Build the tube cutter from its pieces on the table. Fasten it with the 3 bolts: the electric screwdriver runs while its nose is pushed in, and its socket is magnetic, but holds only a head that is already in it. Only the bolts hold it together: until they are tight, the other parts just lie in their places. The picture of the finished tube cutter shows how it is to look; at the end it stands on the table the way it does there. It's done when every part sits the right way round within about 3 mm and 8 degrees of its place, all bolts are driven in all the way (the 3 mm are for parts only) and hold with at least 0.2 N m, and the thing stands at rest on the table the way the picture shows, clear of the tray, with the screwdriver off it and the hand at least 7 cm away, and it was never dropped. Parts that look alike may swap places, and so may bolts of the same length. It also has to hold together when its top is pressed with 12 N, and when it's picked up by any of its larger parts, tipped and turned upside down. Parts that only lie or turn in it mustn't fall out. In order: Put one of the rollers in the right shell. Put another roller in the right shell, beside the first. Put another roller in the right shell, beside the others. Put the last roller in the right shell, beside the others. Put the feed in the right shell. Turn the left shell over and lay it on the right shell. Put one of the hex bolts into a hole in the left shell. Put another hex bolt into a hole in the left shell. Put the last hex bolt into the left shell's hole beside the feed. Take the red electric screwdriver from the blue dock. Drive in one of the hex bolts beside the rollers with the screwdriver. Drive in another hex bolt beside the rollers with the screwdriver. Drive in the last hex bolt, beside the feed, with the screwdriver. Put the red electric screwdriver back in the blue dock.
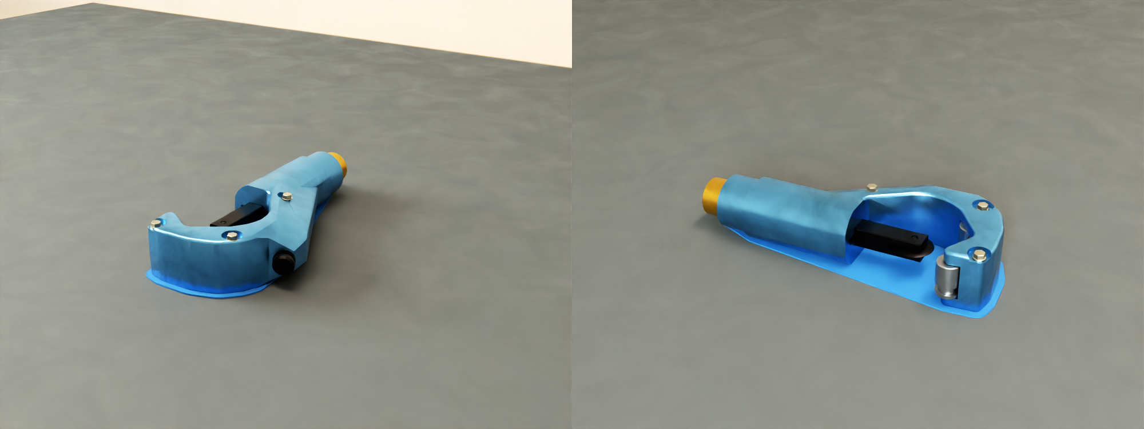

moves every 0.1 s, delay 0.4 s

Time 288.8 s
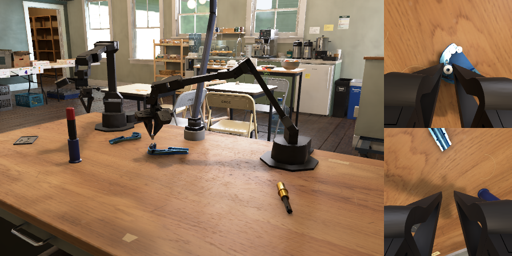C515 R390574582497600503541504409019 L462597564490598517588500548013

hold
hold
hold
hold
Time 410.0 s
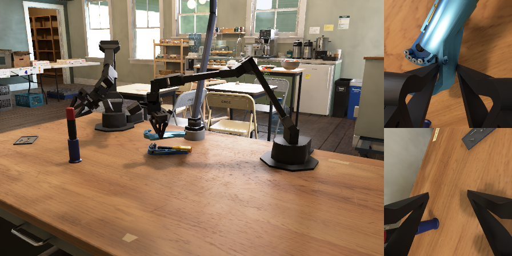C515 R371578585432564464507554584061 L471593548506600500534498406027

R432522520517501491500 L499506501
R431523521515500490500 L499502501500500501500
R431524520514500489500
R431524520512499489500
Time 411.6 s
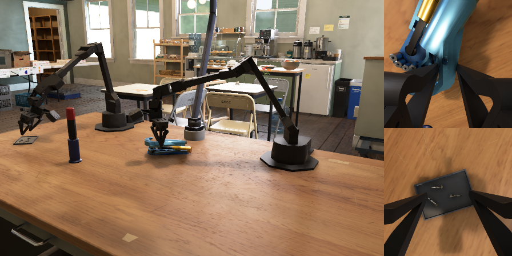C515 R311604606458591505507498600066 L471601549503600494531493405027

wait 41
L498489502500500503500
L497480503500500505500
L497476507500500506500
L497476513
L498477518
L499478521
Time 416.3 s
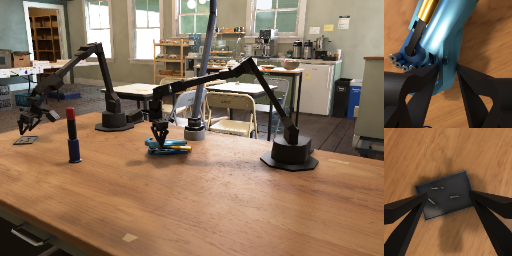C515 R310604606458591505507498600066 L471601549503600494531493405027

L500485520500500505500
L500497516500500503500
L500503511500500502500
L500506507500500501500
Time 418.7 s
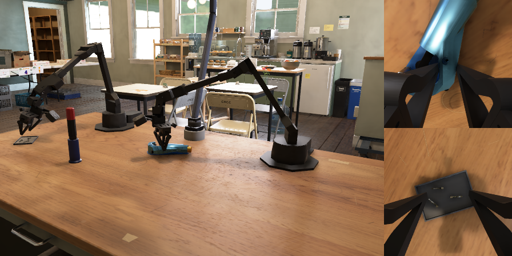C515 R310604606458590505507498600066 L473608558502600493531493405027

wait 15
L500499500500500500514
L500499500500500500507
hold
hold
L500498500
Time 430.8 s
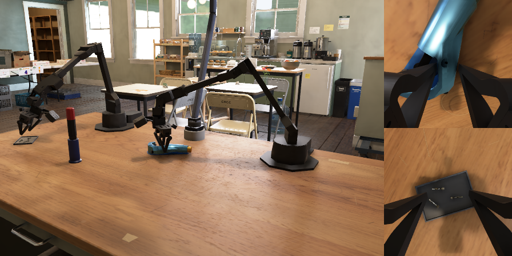C515 R310604606458590505507498600066 L473610558503600493531493405034

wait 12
R497495497 L496489500500500503500
R497494497499501501500 L494478501501500505500
R496494497500504502497 L492469501501500506500
R496494496501508503507 L492462501
R496494496502513504490 L493454500501500507500
R496494496502517505495 L494446498501499508500
R496493496503520506495 L499444492501497508500
R496493496503521507500 L507445483501494506500
R496492496504522507496 L517449472501491506500
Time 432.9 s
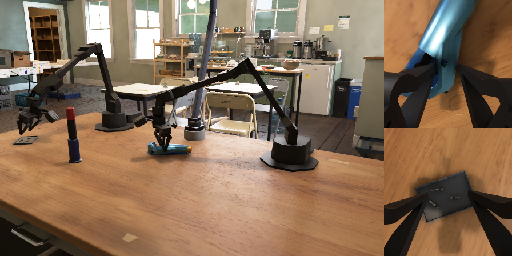C515 R310604606457590508513497599063 L473608558504600493531492405034

R497493496504522506500 L527455461501488505500
R497493496504523506495 L534458454501485505500
R498494496504523506500 L538460451501484505500
R499495495504523506496 L541462449500483505500
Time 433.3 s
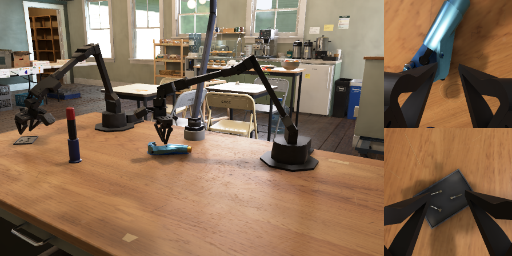C515 R309603606456588519532496595054 L474600556502600493533493406034

R499494495504523506500 L543463448500483505500
R499494495503523506495 L544464447500483505500
R500494495503523506500 L544465446500483505500
R500494496503524506496 L544466446500483504500
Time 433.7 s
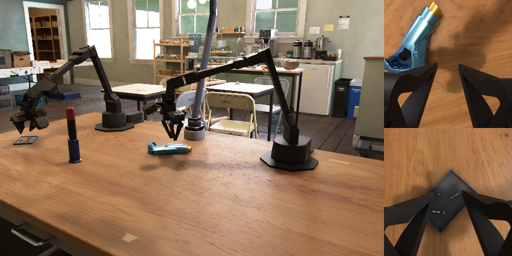C515 R309603606459584536558494581041 L485592542503600494548493412034

R500494496504524506500 L544466446500483504500
R499494496504524506495 L545466447499484503500
R500495496503524505500 L545466448499483503500
R500495496503524505496 L543468453499484503500
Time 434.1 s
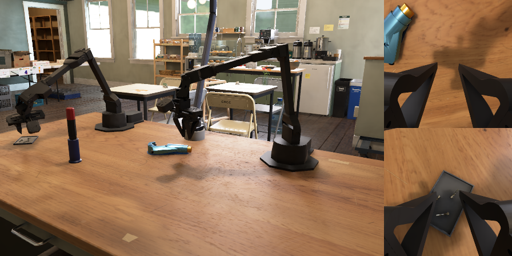C515 R309602605465580550577494563032 L499585525503600495563494422034

R500494496503524505500 L538472458499486503500
R500494497503524506495 L530476468499489503500
R500494497503524506500 L521481479499493503500
R500495498503523505497 L513484489
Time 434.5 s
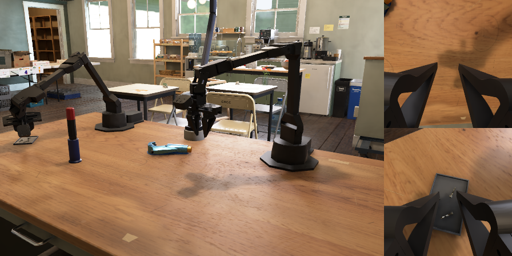C515 R310602605476575561591496541023 L512579509504600496575494435034

R500497499503521504500 L507487495499498503500
R499500502503517503500
R499504505502512503500 L503489500
R498502505500508503500
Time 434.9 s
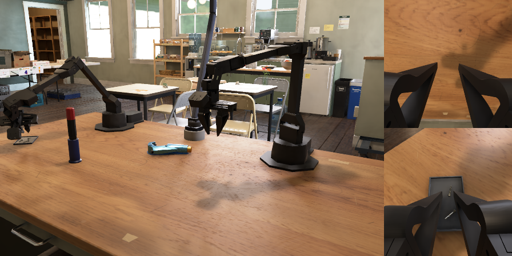C515 R311602604489571569599500516015 L520575499505600496582494444034

R497494504497504504500
R496490502
R496488501497501503500
hold
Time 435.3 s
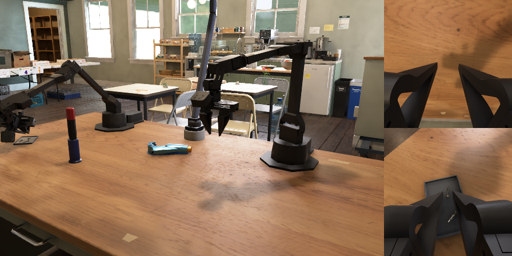C515 R311603605499568573600503498015 L521574498505600496583494444034

R497486500
hold
hold
hold
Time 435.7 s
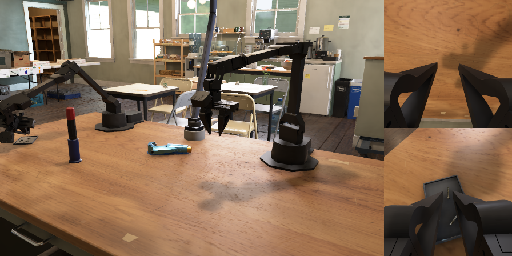C515 R311604606500569573600504496015 L521574498505600496583494444034

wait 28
R497487499
R498491500498500502500
R499495500499500501500
R499498501
R499499501
R499501501
R499502501500501500500
R499503502
R499505503
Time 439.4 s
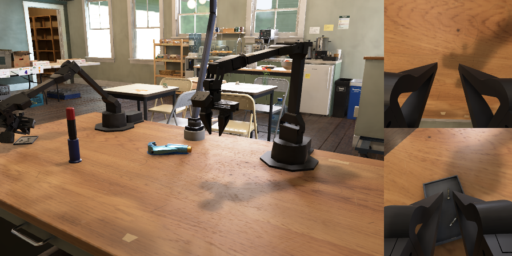C515 R311605606500569573600504496015 L522574498505600496583494445034

R498504503
R498505502
R499505502
R500505502
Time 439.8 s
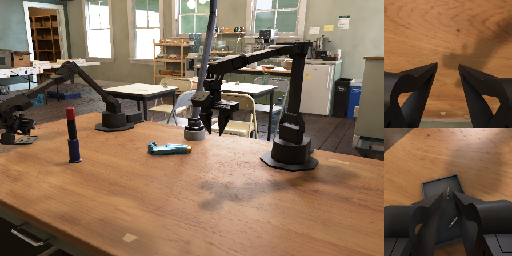C515 R311606607501569573600503496015 L522574498505600496583494445034

R500504502
R500503502
hold
hold
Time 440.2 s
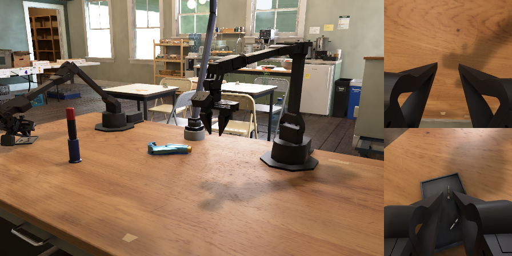C515 R311608607501569573600503496015 L522574498505600496583494445034

hold
R499499501500501500485
hold
hold
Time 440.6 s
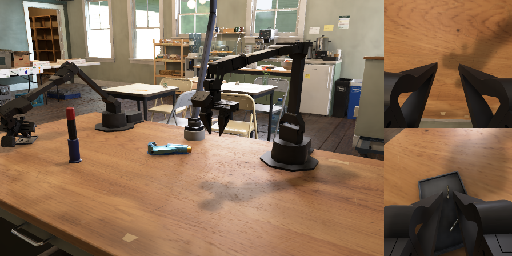C515 R311609607501569573600503496015 L522574498505600496583494445034

hold
hold
hold
hold
hold
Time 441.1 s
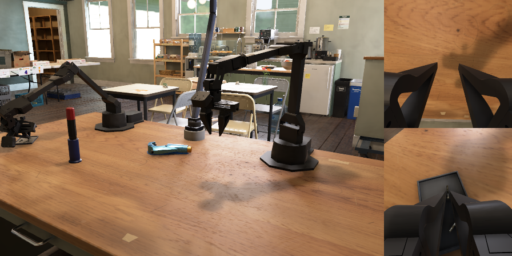C515 R311609607501568573600503495006 L522574499505600496583494445034

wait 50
R498497500
R496487498498500503500
R494475496496500504500
R495468495495500504500
R497462494495499504500
R504459493493498503500
R514460492491497501500
R531465489488494498500
R545471487485492495500
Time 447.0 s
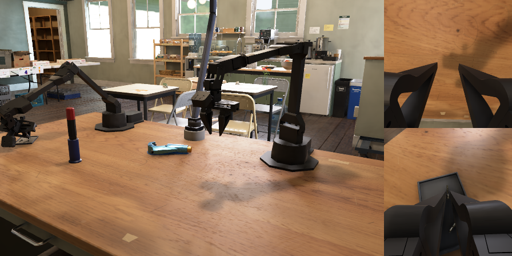C515 R311608608502568573600503495006 L522574499505600497583494445034

R557476484482489493500
R564479483479488492500
R569481483478487492500
R571482483478487491500
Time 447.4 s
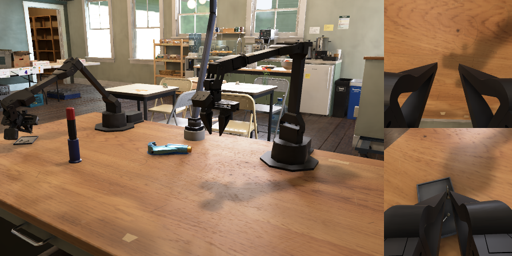C515 R317602606501572569600500499006 L522574499505600497583494445034

R572483483478487491500
R572484482478487490500
R572485481478488490500
R572486480478488490500
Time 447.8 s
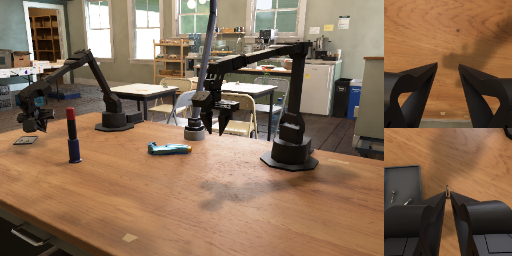C515 R336600602502583555599489512006 L522574499505600497583494445034

R572486481478488490500
R573486481477487490500
R573485482477487489500
R574485483478487489500
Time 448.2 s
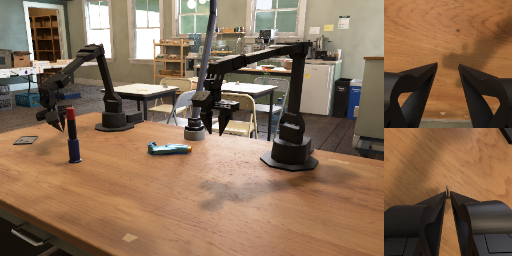C515 R359598597507592538594481527006 L522574499505600497583494445034

R574485483478488489500
R574486484478488489500
R574485483478488488500
R574484483478487488500
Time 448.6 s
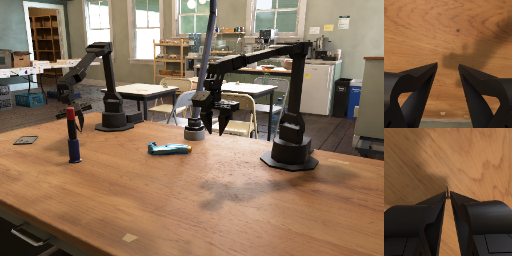C515 R381597592515597520587477544006 L522574499505600497583494445034

R575484483478487488500
R576484484478488488500
R576488486480488488500
R575492486481488488500
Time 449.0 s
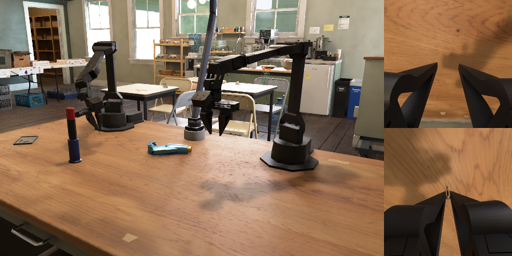C515 R403596587526596504577477559006 L522574499505600497583494445034

R575489484481488488500
R574488482480489488500
R570490483482490488500
R563493485484491489500
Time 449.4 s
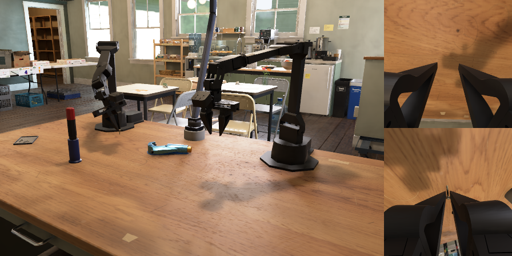C515 R426594582538592489566481573006 L522574499505600497583494445034

R548500489488493492500
R532507493
R518511495496498497500
R509511497
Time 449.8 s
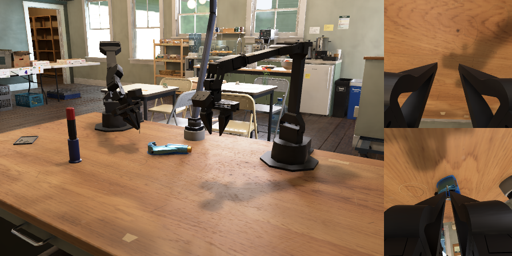C515 R448592578551583478554489584006 L522574499505600497583494445034

R504509498
R502506500
hold
hold
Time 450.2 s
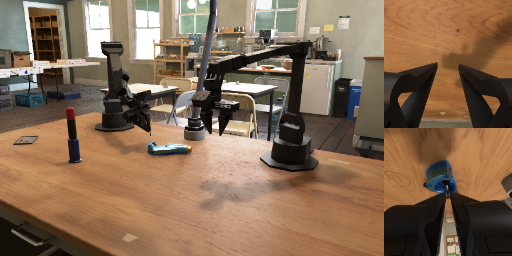C515 R457594577557579475549493587006 L522574499505600497583494445034

hold
hold
hold
R501500500
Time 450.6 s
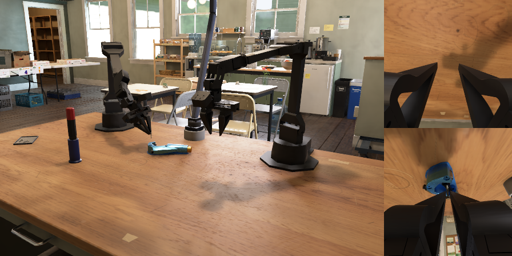C515 R458597576557578475548493587006 L522574499505600497583494445034

hold
hold
hold
hold
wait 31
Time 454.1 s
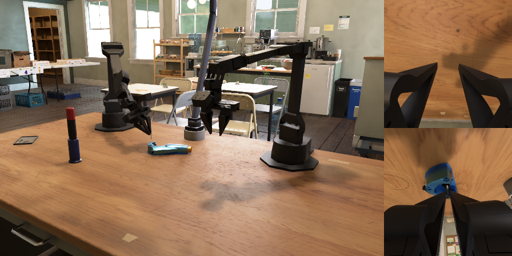C515 R458597576557578475548493587006 L522574499505600497583494445034

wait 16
R501499499
R500501499
R499503499
R498506500500501499500
R498507500
R498506499
R499506499
R499505499
R499505500
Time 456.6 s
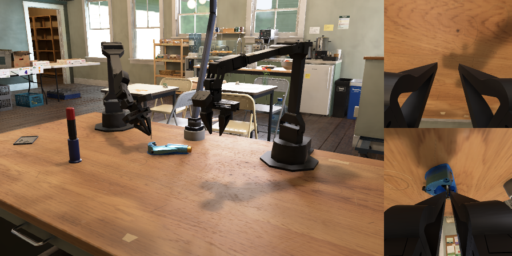C515 R458598576557578475548493588006 L522574499505600496583494445034

R499504500
R501501498
R503498496499500500500
R504497495
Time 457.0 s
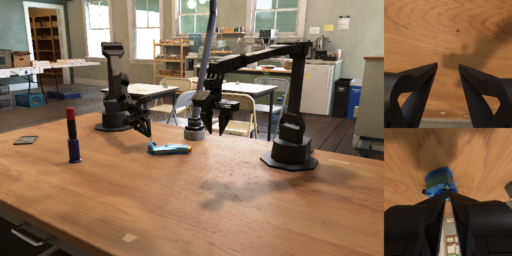C515 R458600576558578475548492587006 L522574499505600496583494445034

hold
R504497495
R504497495498500499500
R502499497
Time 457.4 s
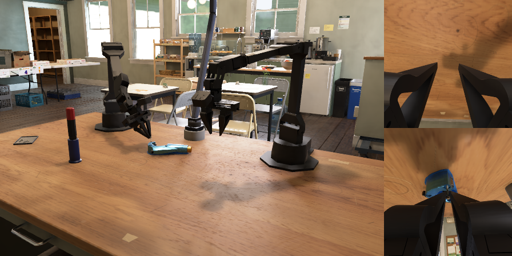C515 R458601576558578475548492587006 L522574499505600496583494445034

R501501499499500500500
R500501500
R500502501
hold
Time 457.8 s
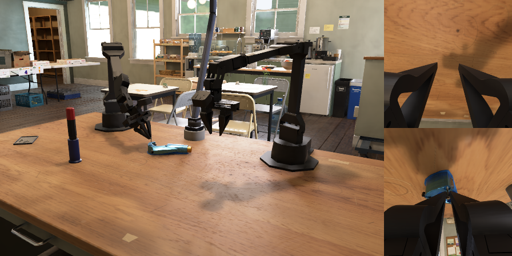C515 R458602576557578475548492587006 L522574499505600496583494445034

hold
hold
hold
hold
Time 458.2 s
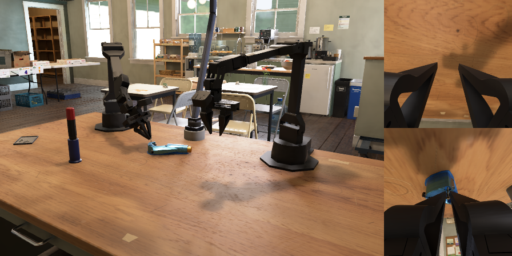C515 R458602576557578475548493587006 L522574499505600496583494445034

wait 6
R501501501
R501502501
R501503501
R501504500
R501505499500500499500
hold
R501503500
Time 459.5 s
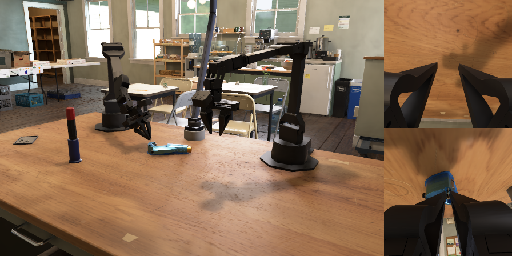C515 R458602576557578475548493587006 L522574499505600496583494445034

hold
R501500500499501499514
R501500500499501499508
hold
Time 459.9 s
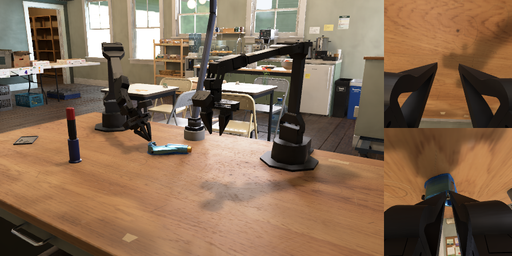C515 R458604576557578475548493588006 L522574499505600496583494445034

R501499500
hold
hold
hold
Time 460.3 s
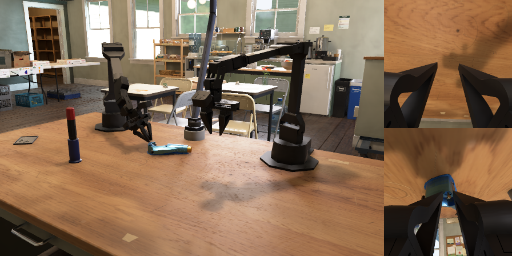C515 R458604576558577475548493587017 L522574499505600496583494445034

hold
hold
hold
hold
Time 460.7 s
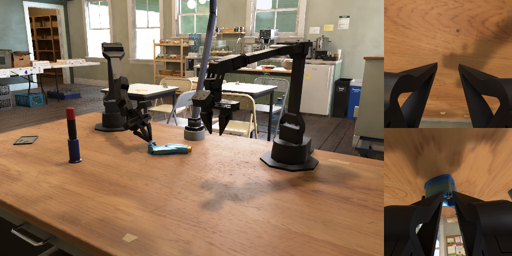C515 R458604576558577474548493587014 L522574499505600496583494445034

hold
hold
hold
hold
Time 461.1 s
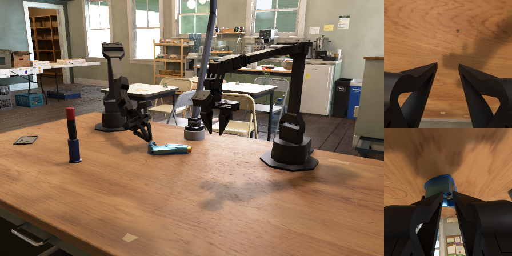C515 R458604576558577474548493587014 L522574499505600496583494445034

hold
hold
hold
hold
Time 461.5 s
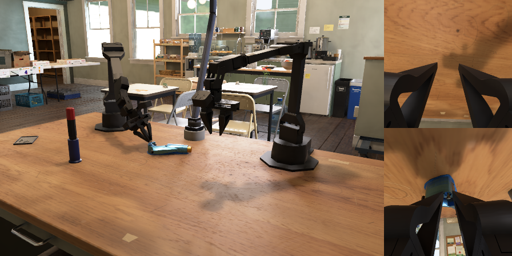C515 R458604576558577474548493587014 L522574499505600496583494445034

hold
hold
hold
hold
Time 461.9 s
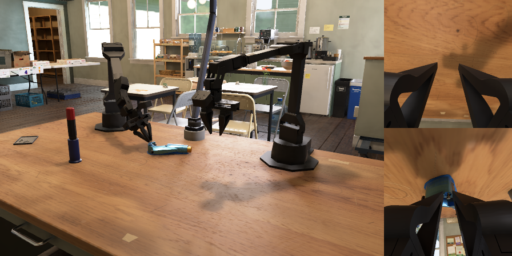C515 R458604576558577474548493587014 L522574499505600496583494445034

hold
hold
hold
hold
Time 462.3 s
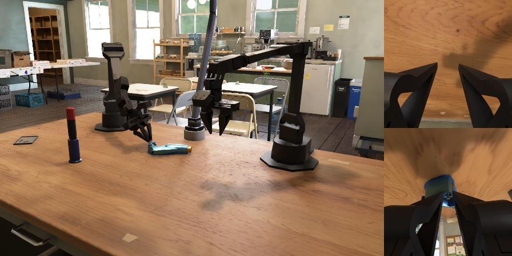C515 R458605576558577475548493587014 L522574499505600496583494445034

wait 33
R501493497
R501484494496500498500
R501475492495500498500
R499468492
R498459494
R496453495
R495451497
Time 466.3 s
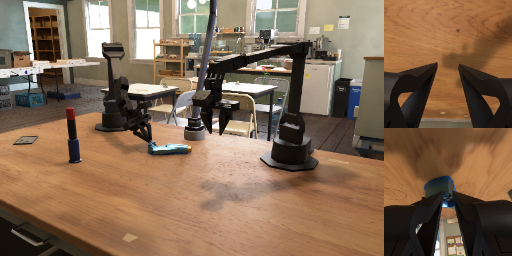C515 R458605577558578475548492587014 L522574499505600496583494445034

R493451497495502498500
R489457499497505498500
R484467502500509497500
R478476504503513496500
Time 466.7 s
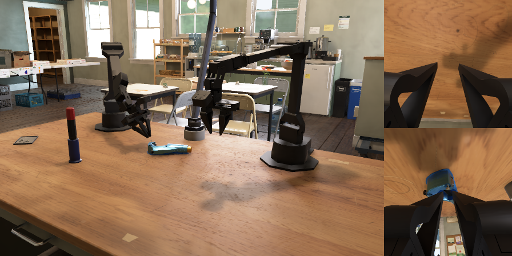C515 R457600577558577475549492587014 L522574499505600496583494445034

R473485505506517495500
R469489505507520494500
R468491505508522493500
R467491506508522492500
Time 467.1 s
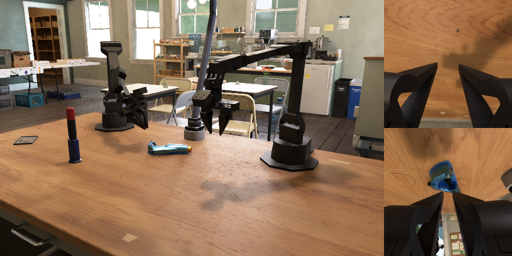C515 R453590577557577472554490584014 L522574499505600496583494445034

R468491507508522492500
R468491508508522492500
R468492508508522492500
R468492507507522492500
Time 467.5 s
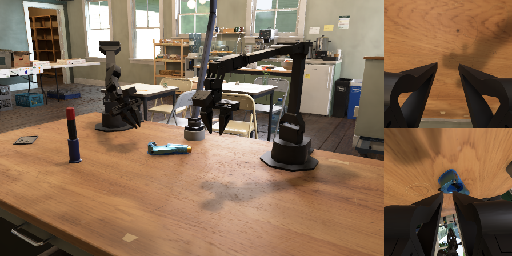C515 R444590579555578469569478569014 L522574499505600496583494445034

R468493506507522492500
R468493505507523492500
R468493505507523491500
R469494505507522491500
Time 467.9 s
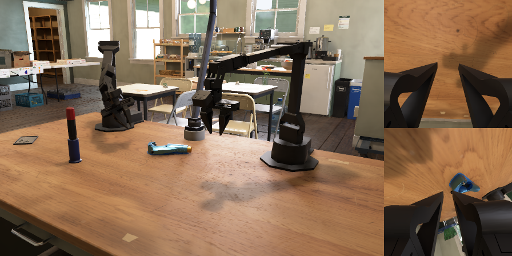C515 R434591581553577465581466547014 L522574499505600496583494445034

R469494506507522491500
R469495506507522491500
R468495506506522491500
R468495506506522491500
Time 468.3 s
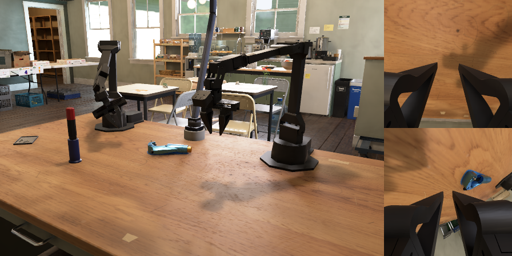C515 R424592583550577461587455522014 L522574499505600496583494445034

R468495506506523491500
R468495506506523491500
R467496506506523491500
R469496505505521491500
